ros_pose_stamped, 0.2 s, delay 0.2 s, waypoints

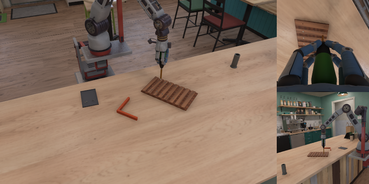R 746 282 174, 2 5 -100, -69 73 2, 7, tips 20 -10 145, 18 13 146, -18 12 145, -18 -12 145. Base. Camera 1757 -284 928, -70 28 -66, 38 93 0
pose: {position: {x: 0.7461, y: 0.2824, z: 0.1741}, orientation: {x: -0.369, y: 0.929, z: 0.019, w: 0.021}}
gripper: {position: 0.0069}
thumb: {thumb_x: 0.0205, thumb_y: -0.0099, thumb_z: 0.1448}
index: {index_x: 0.0184, index_y: 0.0130, index_z: 0.1459}
middle: {middle_x: -0.0184, middle_y: 0.0124, middle_z: 0.1450}
ring: {ring_x: -0.0184, ring_y: -0.0116, ring_z: 0.1454}
base: {forward: 0.0000, left: 0.0000, turn_left: 0.000}

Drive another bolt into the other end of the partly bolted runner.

pose: {position: {x: 0.7409, y: 0.2802, z: 0.1721}, orientation: {x: -0.370, y: 0.929, z: 0.016, w: 0.021}}
gripper: {position: 0.0000}
thumb: {thumb_x: 0.0176, thumb_y: 0.0014, thumb_z: 0.1396}
index: {index_x: 0.0194, index_y: -0.0082, index_z: 0.1355}
middle: {middle_x: -0.0174, middle_y: -0.0074, middle_z: 0.1350}
ring: {ring_x: -0.0174, ring_y: 0.0093, ring_z: 0.1354}
base: {forward: 0.0000, left: -0.0003, turn_left: 0.000}
